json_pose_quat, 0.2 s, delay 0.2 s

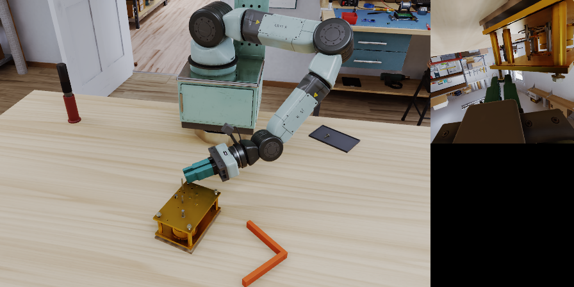R 392 -17 102, 48 -85 -21, 87 50 -1, 11. Camera 1126 196 719, -81 -16 -56, -19 98 0
{"arm": {"position": [0.392, -0.017, 0.102], "rotation": [0.543, 0.388, 0.673, -0.319], "gripper": 0.011}}

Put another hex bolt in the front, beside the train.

{"arm": {"position": [0.392, -0.017, 0.099], "gripper": 0.000}}
